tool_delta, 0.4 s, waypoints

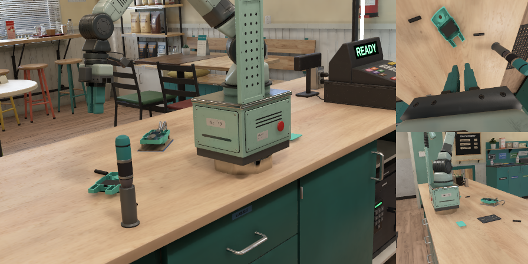R -299 291 1397, -8 99 -14, 75 -3 -66, 15. Camera 552, -1 26 97, 100 5 0

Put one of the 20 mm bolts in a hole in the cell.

R611377502497485497500
